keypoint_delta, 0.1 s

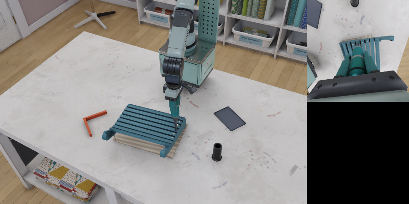R 22 1015 1021, 0 100 0, -39 0 -92, 37. Camera 1272, -5 69 72, 100 7 0

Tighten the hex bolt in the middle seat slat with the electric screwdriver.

R501504501494500489502500507
